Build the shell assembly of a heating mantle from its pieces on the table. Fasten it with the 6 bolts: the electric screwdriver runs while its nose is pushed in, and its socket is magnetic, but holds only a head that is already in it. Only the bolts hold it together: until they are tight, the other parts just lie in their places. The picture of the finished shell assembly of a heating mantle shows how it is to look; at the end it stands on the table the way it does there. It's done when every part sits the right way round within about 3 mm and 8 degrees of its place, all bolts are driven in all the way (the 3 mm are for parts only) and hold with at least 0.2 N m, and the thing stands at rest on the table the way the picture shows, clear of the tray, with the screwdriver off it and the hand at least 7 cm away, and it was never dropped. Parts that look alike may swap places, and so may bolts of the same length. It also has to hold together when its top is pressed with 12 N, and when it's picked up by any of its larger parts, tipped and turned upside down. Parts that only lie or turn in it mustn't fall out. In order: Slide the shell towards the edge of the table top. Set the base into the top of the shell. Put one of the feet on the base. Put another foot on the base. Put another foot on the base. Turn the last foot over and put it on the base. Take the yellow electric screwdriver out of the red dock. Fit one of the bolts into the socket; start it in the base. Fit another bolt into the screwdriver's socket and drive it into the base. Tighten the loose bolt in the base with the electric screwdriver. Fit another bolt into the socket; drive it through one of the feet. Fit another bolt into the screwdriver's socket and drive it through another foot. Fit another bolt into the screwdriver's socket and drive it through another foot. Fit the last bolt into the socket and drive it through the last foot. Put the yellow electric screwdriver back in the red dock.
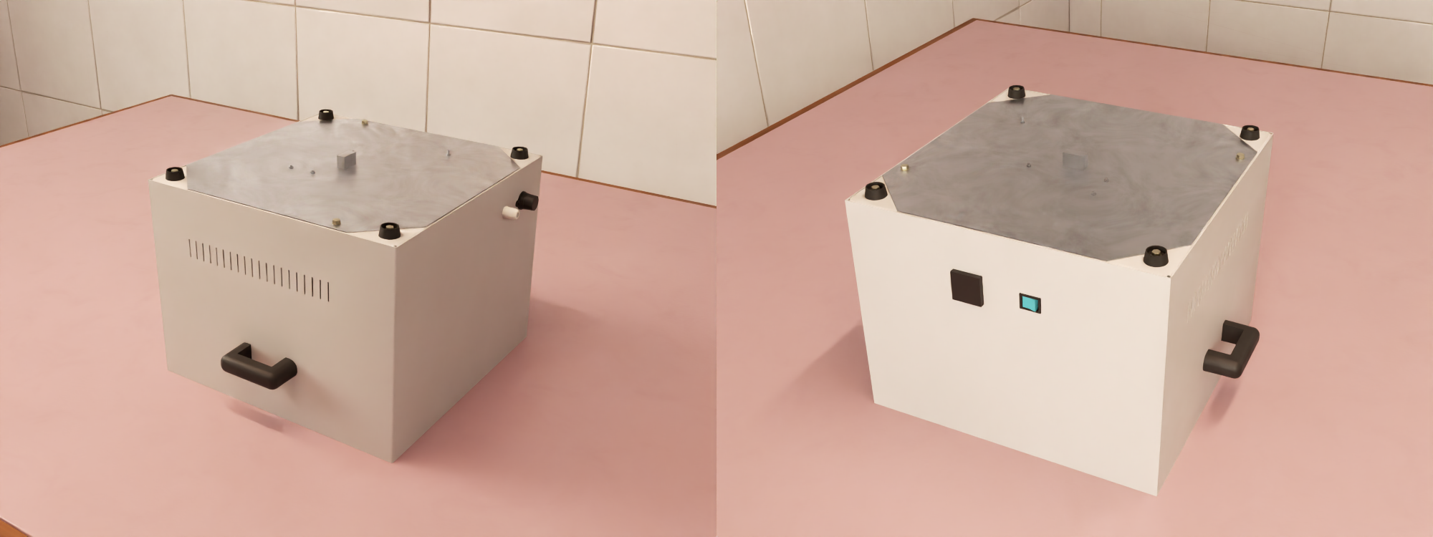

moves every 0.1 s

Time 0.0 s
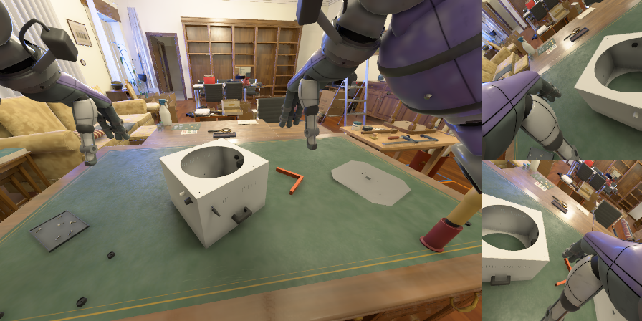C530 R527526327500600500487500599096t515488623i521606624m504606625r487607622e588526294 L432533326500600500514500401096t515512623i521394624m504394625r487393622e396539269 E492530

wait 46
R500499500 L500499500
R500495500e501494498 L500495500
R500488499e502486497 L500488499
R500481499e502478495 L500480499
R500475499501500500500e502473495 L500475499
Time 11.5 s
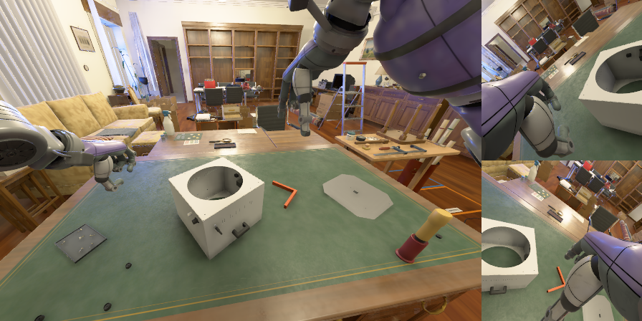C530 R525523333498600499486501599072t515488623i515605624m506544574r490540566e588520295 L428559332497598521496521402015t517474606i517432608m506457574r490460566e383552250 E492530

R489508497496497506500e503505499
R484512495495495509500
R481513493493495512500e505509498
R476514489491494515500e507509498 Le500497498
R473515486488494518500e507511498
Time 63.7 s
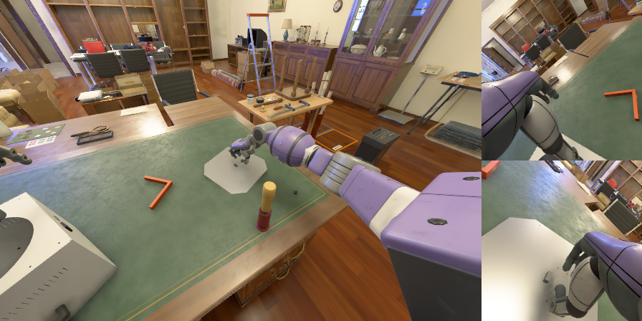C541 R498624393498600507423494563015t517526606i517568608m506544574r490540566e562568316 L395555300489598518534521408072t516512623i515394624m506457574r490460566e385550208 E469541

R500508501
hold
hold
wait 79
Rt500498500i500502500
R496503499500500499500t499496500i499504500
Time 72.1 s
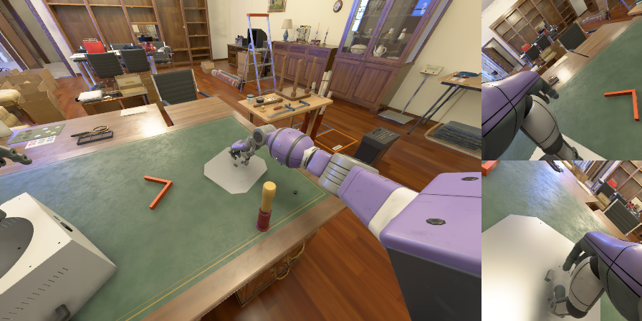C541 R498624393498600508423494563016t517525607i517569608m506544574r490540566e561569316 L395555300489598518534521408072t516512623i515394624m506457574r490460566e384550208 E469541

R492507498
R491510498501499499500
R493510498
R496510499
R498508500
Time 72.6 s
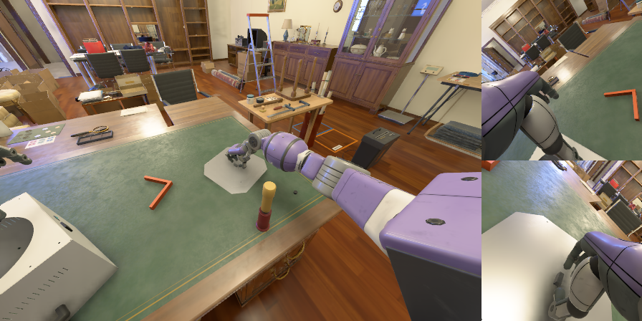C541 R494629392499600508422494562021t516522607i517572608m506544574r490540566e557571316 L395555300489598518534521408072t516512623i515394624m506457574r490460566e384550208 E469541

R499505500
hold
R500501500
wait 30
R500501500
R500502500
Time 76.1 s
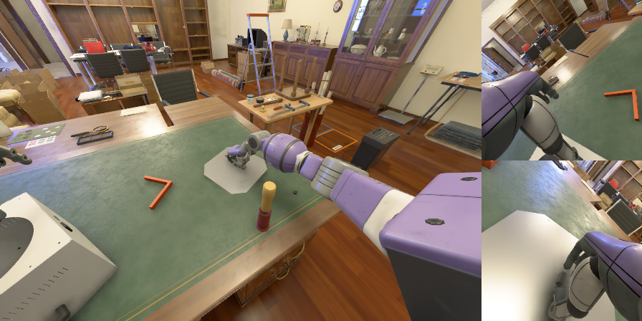C541 R494630392499600508422494562021t516522607i517572608m506544574r490540566e557571316 L395555300489598518534521408072t516512623i515394624m506457574r490460566e384550208 E469541

hold
R500501500
R500501500
hold
R500501500
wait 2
Ri500500501
hold
R501501500e496507497
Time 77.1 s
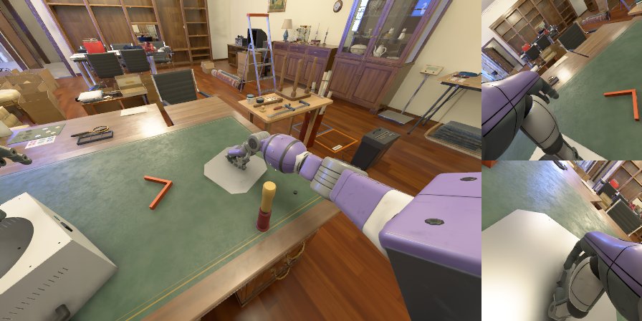C541 R494631392499600508422494562021t516522607i517572608m506544574r490540566e556572316 L395555300489598518534521408072t516512623i515394624m506457574r490460566e384550208 E469541

hold
hold
Ri500499500
hold
hold
hold
hold
Ri500500501
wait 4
Ri500501501
hold
hold
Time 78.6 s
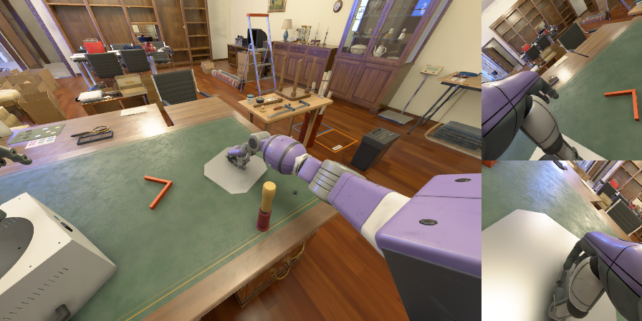C541 R494631392499600508422494562020t516522607i517571608m506544574r490540566e556573315 L395555300489598518534521408072t516512623i515394624m506457574r490460566e384550208 E469541

hold
hold
hold
Ri499501500
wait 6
Ri499501501
Rt501502500i500499501
Rt501505500i500496501
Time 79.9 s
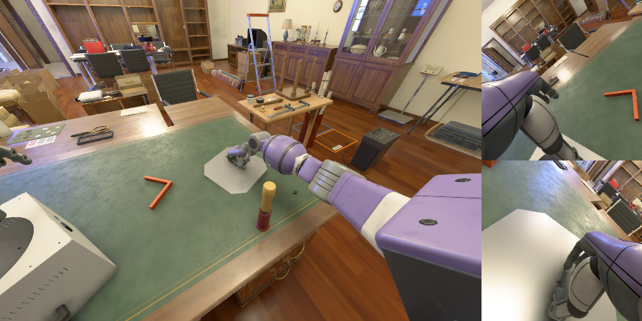C541 R494631392499600508422494562020t517523607i517571607m506544574r490540566e556573315 L395555300489598518534521408072t516512623i515394624m506457574r490460566e384550208 E469541

hold
Ri501495500
Rt500502500i501495500
Ri501495500
R500500500t500502500i500495501
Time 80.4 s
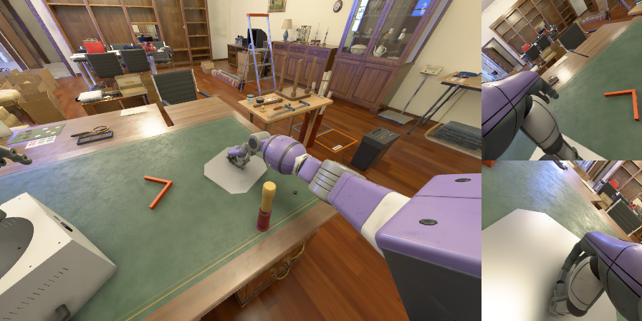C541 R494631392499600508422494562011t517528606i518564607m506544574r490540566e556573315 L395555300489598518534521408072t516512623i515394624m506457574r490460566e384550208 E469541

Rt500503500i500496501
Rt500503500i500495500
R500501500t500504500i500499500
R500501500
Rt501504498i501495498m500500499r500500499
Rt501509495i502488494m500500497r500500497
Rt502515491i504483490
R500500500t502515492m500500497r500500497
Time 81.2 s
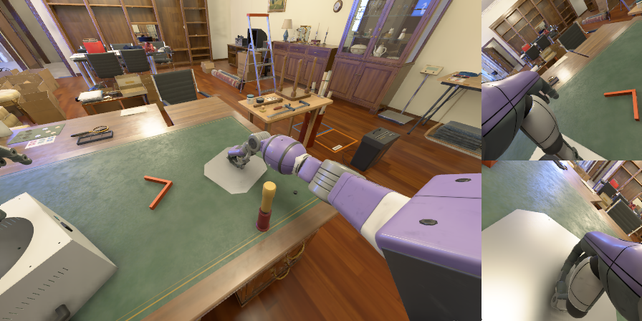C541 R494631392499600508422494562005t517532606i518560608m506544571r490540564e556573315 L395555300489598518534521408072t516512623i515394624m506457574r490460566e385550208 E469541

Rt502516492i504483491m500500497r500500497
Rm500500497
Ri504483490m500500497r500500497
Rt502516491m500500497r500500497
Rm500500497
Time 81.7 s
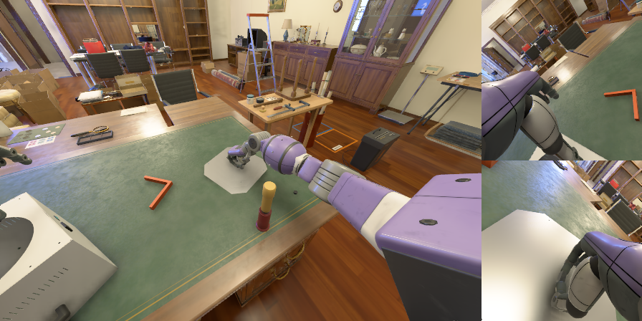C541 R494631392499600508422494562005t517532607i518560608m507544567r490540560e556573315 L395555300489598518534521408072t516512623i515394624m506457574r490460566e385550208 E469541

Rm500500497r500501497
R500500500m500500497
R500499500m500501498
R500497500r500501499
R500495500499500499500m500501499
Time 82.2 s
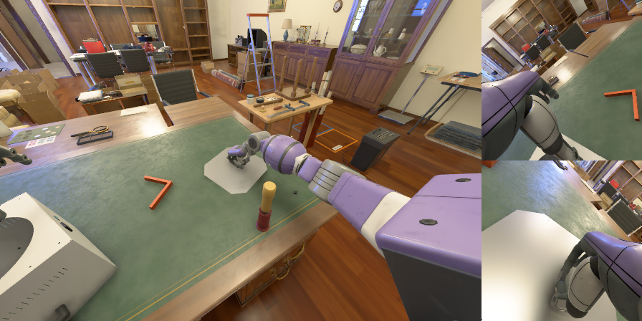C541 R494631392499600508422494562005t518532607i518560608m507545563r490541557e556573315 L395555300489598518534521408072t516512623i515394624m506457574r490460566e385550208 E469541

R500492500r500502499
R499489501499500498500i504483489
R499486501498500498500
R499483501498500498500
R499482500498500498500
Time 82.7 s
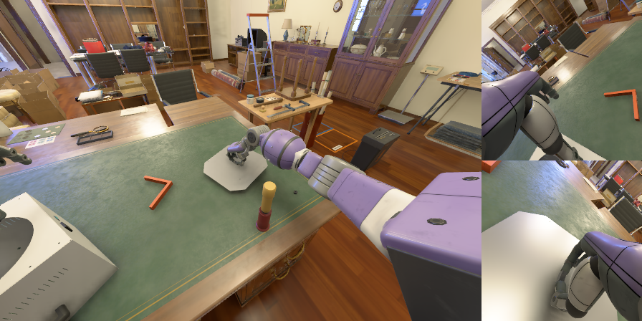C541 R494625392502600505422499562005t518532607i518560608m507545563r490543556e555571316 L395555300489598518534521408072t516512623i515394624m506457574r490460566e385550208 E469541

R499481500
R500483500t501516491
R501484500
R500488500
R500494500
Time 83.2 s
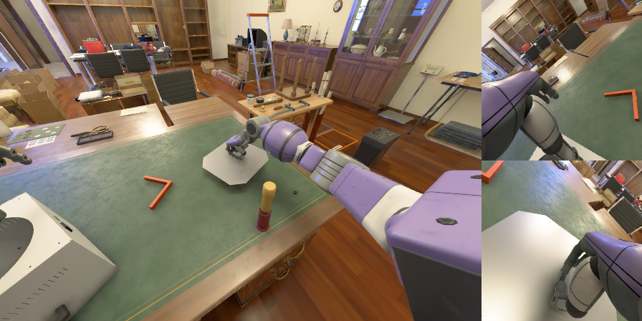C541 R494618392504600504422500562005t518532607i518560608m507545563r490543556e556568318 L395555300489598518534521408072t516512623i515394624m506457574r490460566e384550208 E469541

hold
hold
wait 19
Ri504482488
hold
hold
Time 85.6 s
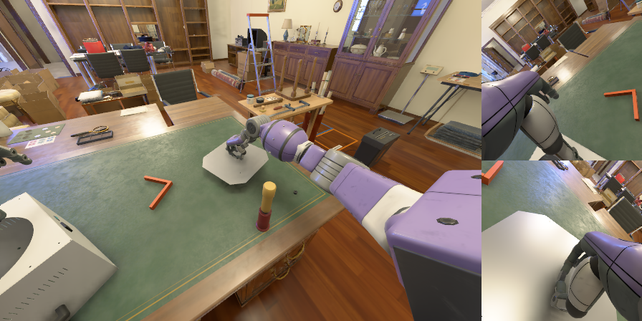C541 R494617392503600504422500562005t518532607i518560608m507545563r490543556e556568318 L395555300489598518534521408072t516512623i515394624m506457574r490460566e385550208 E469541

hold
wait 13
Rt500516491
hold
hold
hold
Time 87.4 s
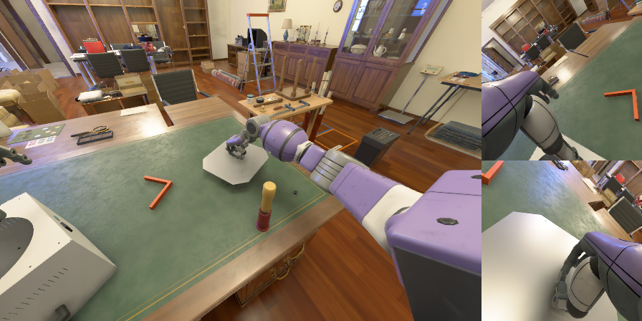C541 R494617392503600504422500562005t516532607i518560609m507545563r490543556e556568318 L395555300489598518534521408072t516512623i515394624m506457574r490460566e385550208 E469541

Rt502515492
hold
hold
hold
hold
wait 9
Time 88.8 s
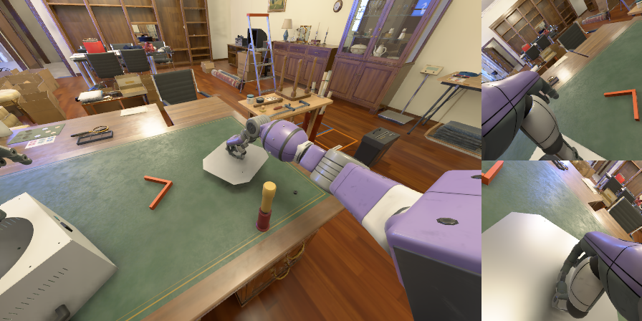C541 R494617392503600504422500562005t517532607i518560609m507545563r490543556e556568318 L395555300489598518534521408072t516512623i515394624m506457574r490460566e385550208 E469541

R500494500e498500498 L500495500e502503504
R499486501501500500500e493499495 L500487499e506504508
R499480501e489495493 L500482499501500500500e509501509
R500484500e489493492 L500486500e509500508
R501494498e490499493 L500494500499500500500e508504508
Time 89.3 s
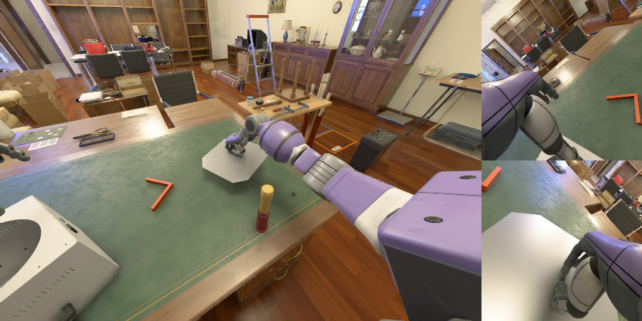C541 R493616394503600505422499562005t517532607i518560609m507545563r490543556e552572317 L395554301489598519534522408072t516512623i515394624m506457574r490460566e387557212 E469541

R501501498499500500500 L500501501
hold
hold
L501499499
hold
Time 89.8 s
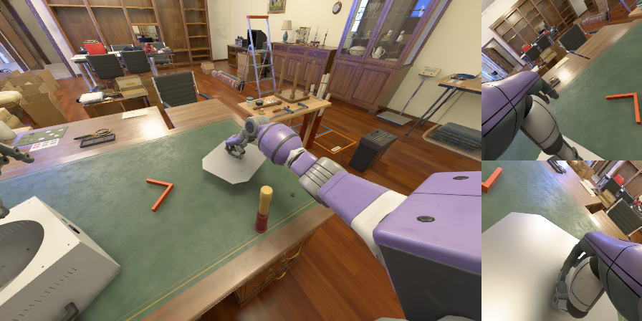C541 R493618394503600504422500562005t517532607i518560609m507545563r490543556e550573316 L394556301490598518534521408072t516512623i515394624m506457574r490460566e388559214 E469541

hold
Rt503515492
hold
hold
R499496499
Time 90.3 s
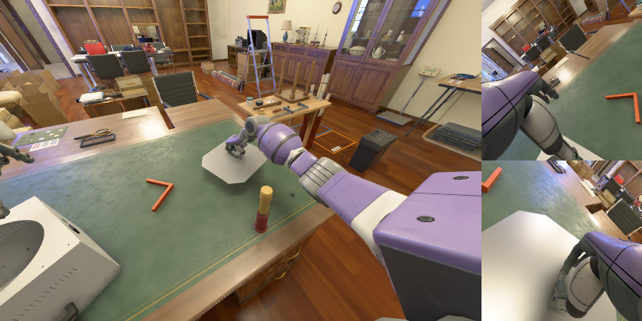C541 R493618394503600504422500562005t518532607i518560609m507545563r490543556e550573316 L395556301490598518534521408072t516512623i515394624m506457574r490460566e388559214 E469541

R498486498
R495476495
R490469490500499500500
R484467484499498500500
R480468480499498500500
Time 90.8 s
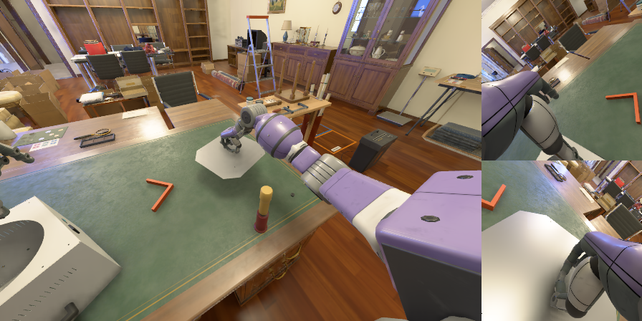C541 R488605389503600504421500561005t518532607i518560609m507545563r490543556e551572317 L395556301490598518534521408072t516512623i515394624m506457574r490460566e388559214 E469541

R476470478499498501500
R475473477499498501500
R474474477499497501500
R474474476499497500500t500516492
R474474476499498500500
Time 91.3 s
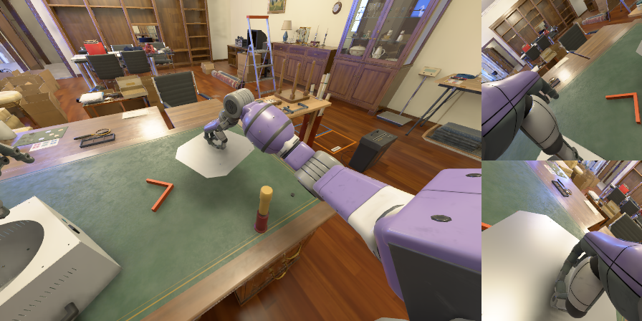C541 R474591377502600503418500558005t518532607i518560609m507545563r490543556e547570318 L395556301489598518534520408072t516512623i515394624m506457574r490460566e388559214 E469541

R474476476499498501500
R473478476499498501500
R471479474499497501500
R472481474499497500500
R472482473499498500500
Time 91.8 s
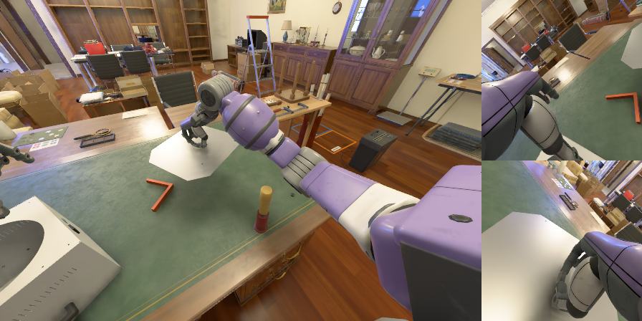C541 R460581363501600502416500554005t517532607i518560609m507545563r490543556e538568319 L395556301489598518534521408072t516512623i515394624m506457574r490460566e388559214 E469541

R472484473499498500500
R470483472499498501500
R471485473499498501500
R471487473499497501500
R474493475
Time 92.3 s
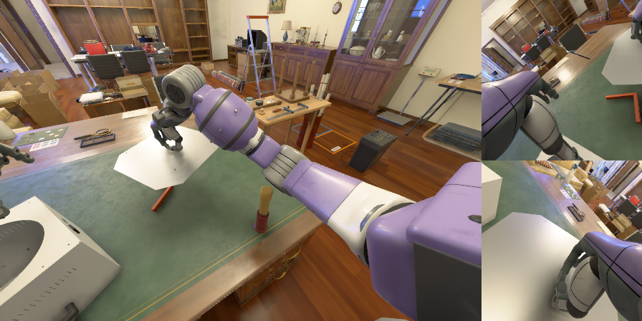C541 R444574349500600500414500551005t517532607i518560609m507545563r490543556e526566319 L395556301489598518534521408072t516512623i515394624m506457574r490460566e388559214 E469541

R481505482
R491513492499499500500
R497510497
R500502500
Rt502515492
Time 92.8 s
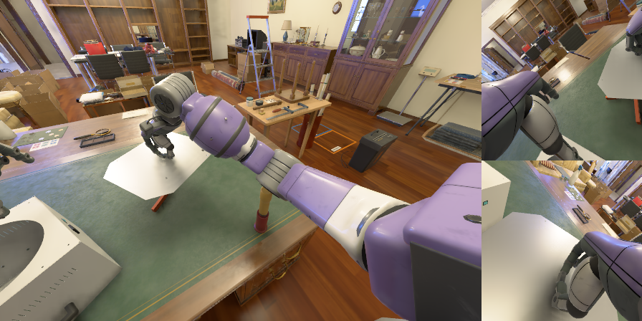C541 R441577346500600499413501550005t517532607i518560609m507545563r490543556e523568317 L395556301490598518534521408072t516512623i515394624m506457574r490460566e388559214 E469541

hold
hold
hold
hold
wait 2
B500501500
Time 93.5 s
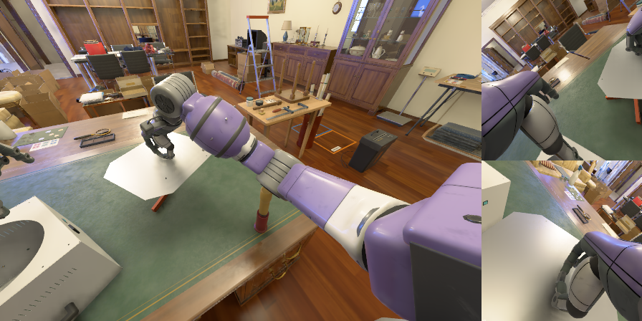C541 R441577346500600499413501550005t517532607i518560609m507545563r490543556e523568317 L395556301490598518534521408072t516512623i515394624m506457574r490460566e388559214 E469541

B499504500
B498507500
B498511500
B498514500
B497518500
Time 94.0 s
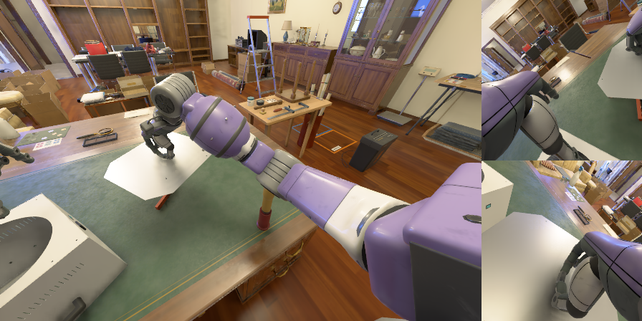C541 R441577346500600499413500550005t517532607i518560609m507545563r490543556e523568317 L394556301489598518534521408072t516512623i515394624m506457574r490460566e387559214 E469541

B496521500
B495524500
B494526500
B494528500
B494532500
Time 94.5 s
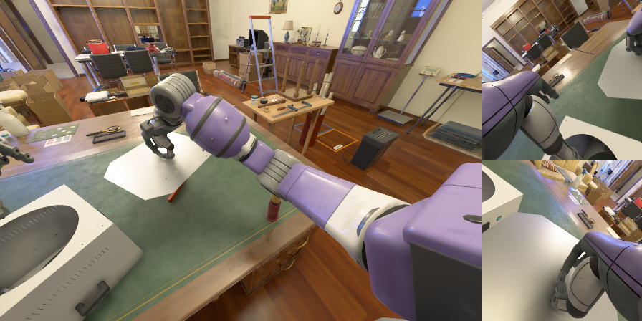C541 R441577346500600499413500550005t517532607i518560609m507545563r490543556e523568317 L394556301489598518534521408072t516512623i515394624m506457574r490460566e387559214 E469541

B494534500
B493536500
B492536500
B492538500
B493539500
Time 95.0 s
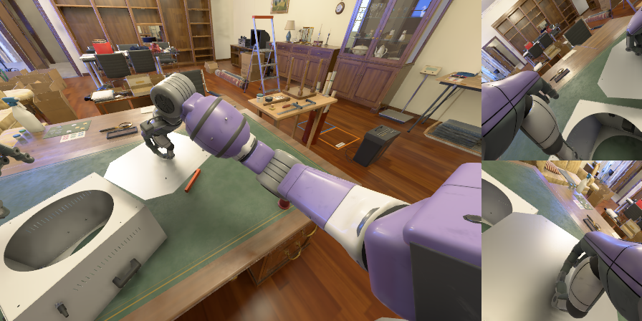C541 R441577346500600499413500550005t517532607i518560609m507545563r490543556e523568317 L395556301489598518534521408072t516512623i515394624m506457574r490460566e387559214 E469541

B492540500
Rt502516492 B492540499
B492540500
B492540500
B492540500
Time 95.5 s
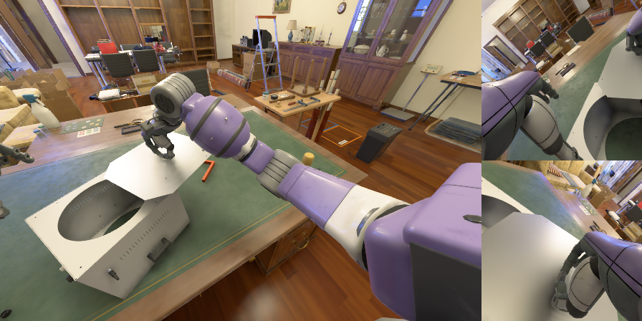C541 R441577346500600499413500550005t517532607i518560609m507545563r490543556e523568317 L394556301489598518534521408072t516512623i515394624m506457574r490460566e387559214 E469541

B493538500
B493538500
B493536500
B493535500
B493532500
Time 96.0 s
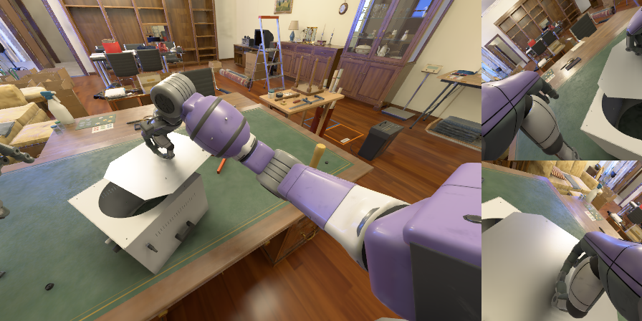C541 R441577346500600499413501550005t517532607i518560609m507545563r490543556e523568317 L395556301490598518534521408072t516512623i515394624m506457574r490460566e388559214 E469541

B494529500
B495527500
B495525500
B496522500
B496519500
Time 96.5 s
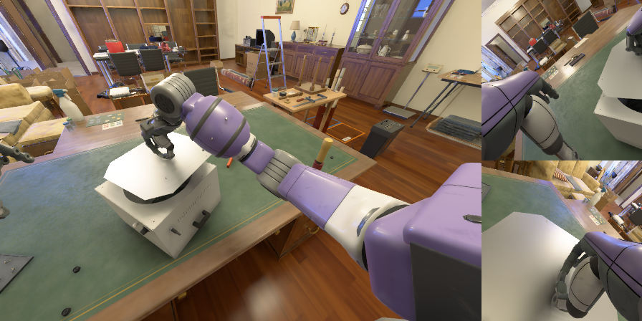C541 R441577346500600499413501550005t517532607i518560609m507545563r490543556e523568317 L395556301490598518534521408072t516512623i515394624m506457574r490460566e388559214 E469541

B497516500
B497512499
B498509500
B499505500
hold
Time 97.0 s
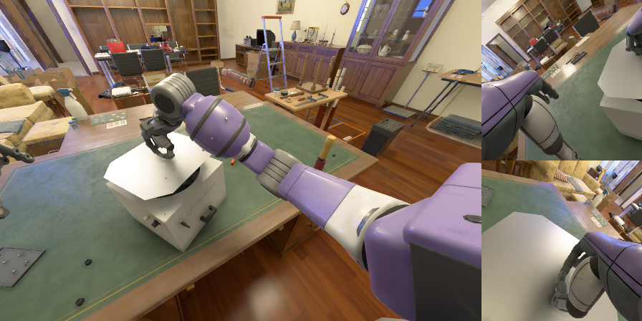C541 R441577346500600499413501550005t517532607i518560609m507545563r490543556e523568317 L395556301490598518534521408072t516512623i515394624m506457574r490460566e388559214 E469541

hold
hold
hold
hold
hold
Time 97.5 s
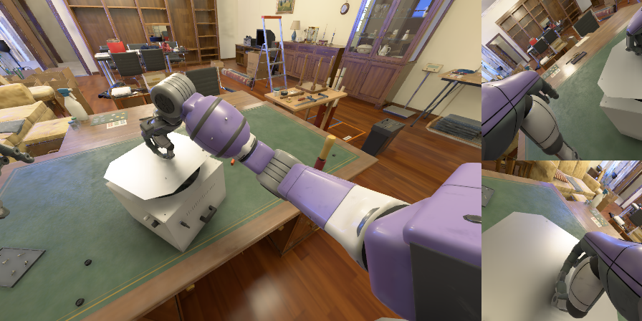C541 R441577346500600499413501550005t517532607i518560609m507545563r490543556e523568317 L395556301490598518534521408072t516512623i515394624m506457574r490460566e388559214 E469541

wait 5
Rt503516492
hold
hold
E505500
E526498
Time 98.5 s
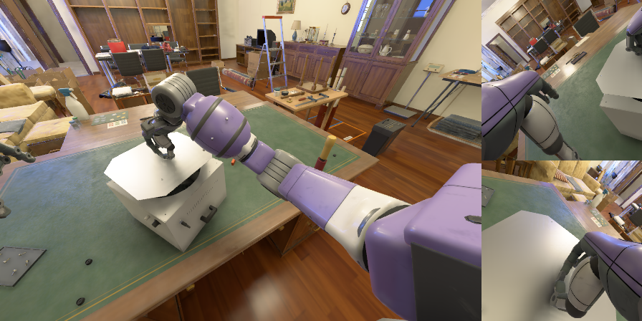C541 R442577346500600499414501550005t519532607i518559609m507545563r490543556e524568317 L395556302490598518533521408072t516512623i515394624m506457574r490460566e387559215 E470541

E557495
E585492
E597491
Rt501516492 E586492
E557495
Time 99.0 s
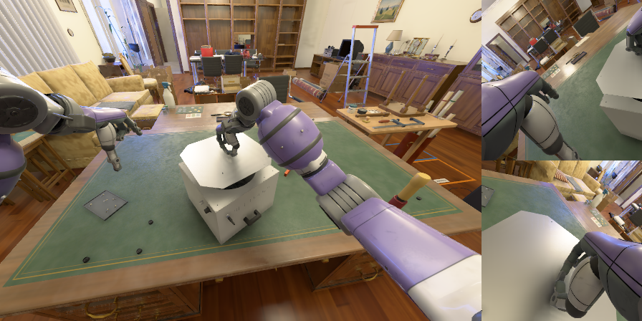C539 R493578359500600499441501581005t519532607i518559609m507545563r490543556e556568299 L433557338498598521493521402072t516512623i515394624m506457574r490460566e391560261 E493539

hold
hold
hold
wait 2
Rt500516491
hold
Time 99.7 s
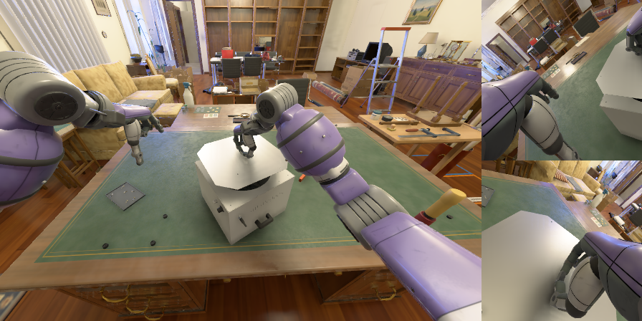C538 R502578359500600499447501585005t519532607i518559609m507545563r490543556e561569295 L440557341499598521487521403072t516512623i515394624m506457574r490460566e393560268 E497539

hold
hold
hold
hold
hold
hold
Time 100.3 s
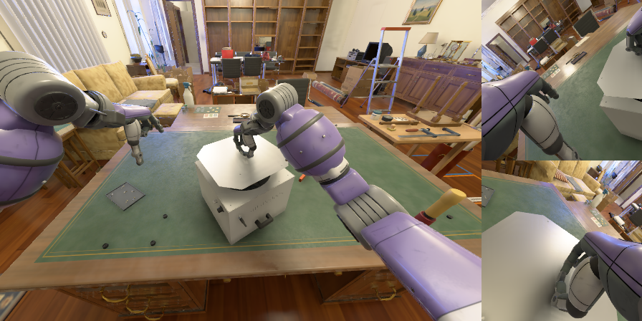C538 R502578359500600499447501585005t518532607i518559609m507545563r490543556e561569295 L440557341499598521487521403072t516512623i515394624m506457574r490460566e393560268 E497539

hold
hold
hold
hold
hold
hold
hold
hold
hold
hold
hold
hold
hold
hold
hold
hold
hold
hold
hold
hold
hold
hold
hold
hold
hold
hold
hold
hold
hold
Ri504482487
hold
hold
hold
hold
hold
hold
hold
hold
hold
hold
hold
hold
hold
hold
hold
hold
hold
hold
Rt501515492
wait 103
R500500500
R501505500
R501511500
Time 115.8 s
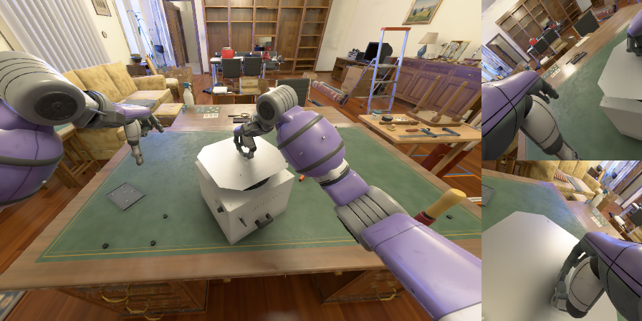C538 R502580359500600499447501585005t518532607i518559609m507545563r490543556e561569294 L440557341499598521487521403072t516512623i515394624m506457574r490460566e393560268 E497539

R502516501501500501500
R502518501
R502519500501500501500
R502516500
R502513500501500500500
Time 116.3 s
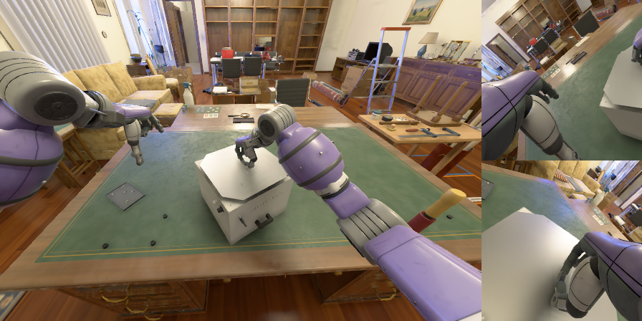C538 R503590359499600501447499585005t518532607i518559609m507545563r490543556e563574291 L440557341499598521487521403072t516512623i515394624m506457574r490460566e393560268 E497539

R501508500
R500506500
R500504500
hold
R500500499t500510495i502488492
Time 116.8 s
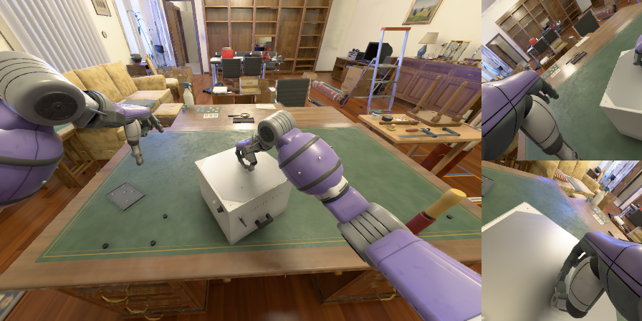C538 R503592360499600501447498585005t518532607i518559609m507545563r490543556e563576290 L440557341499598521487521403072t516512623i515394624m506457574r490460566e393560268 E497539

Rt500503499i501497498
Rt500499500i500501500
R500499500t500498500i500502500
Rt500497501i500502500
Rt500497500i500503500
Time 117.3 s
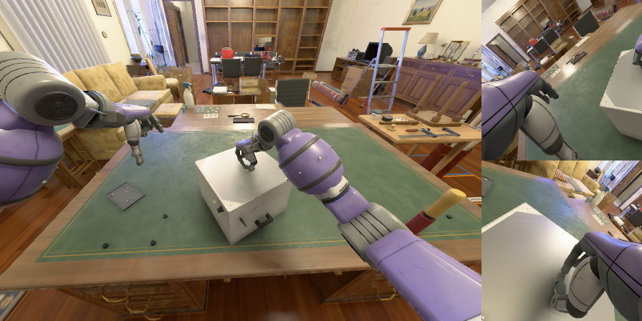C538 R503592360499600501447498585009t517530608i518562609m507545563r490543556e563576290 L440557342499598521487521403072t516512623i515394624m506457574r490460566e393560268 E497539

Rt500493501i499507500m500499504r500499503
Rt500492500i499510499m500498507r500498506
Rm500499508r500497507
Rt499498498m500500506r500498506
Rm500500505r500499504
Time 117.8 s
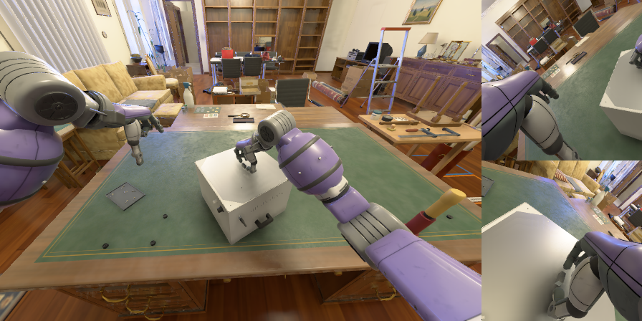C538 R503592359499600501447498585021t517522607i517572608m507544571r490540564e563576290 L440557341499598521487521403072t516512623i515394624m506457574r490460566e393560268 E497539

Rr500500503
hold
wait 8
R500499500
R500497500
R500494500
